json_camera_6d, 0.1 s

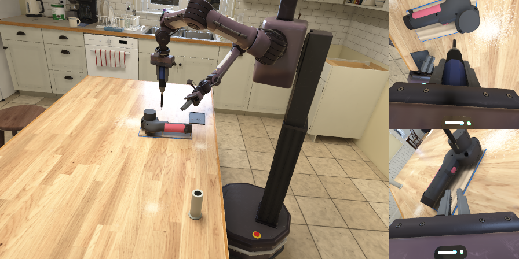R -62 -120 1522, -59 65 -49, -59 7 80, 10. L -163 -260 1373, -6 83 55, -95 -21 21, 32. Base. Camera 725, 9 -87 -48
{"right": {"position": [-0.062, -0.120, 1.522], "rotation": [-0.554, -0.760, -0.341, -0.591, 0.070, 0.804], "gripper": 0.010}, "left": {"position": [-0.163, -0.260, 1.373], "rotation": [-0.295, 0.511, -0.807, -0.953, -0.215, 0.213], "gripper": 0.032}, "base": [0.000, 0.000, 0.000]}

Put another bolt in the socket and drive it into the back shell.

{"right": {"position": [-0.054, -0.119, 1.529], "rotation": [-0.775, -0.624, -0.097, -0.305, 0.235, 0.923], "gripper": 0.010}, "left": {"position": [-0.183, -0.243, 1.373], "rotation": [-0.295, 0.511, -0.807, -0.953, -0.214, 0.213], "gripper": 0.000}, "base": [0.000, 0.000, 0.000]}
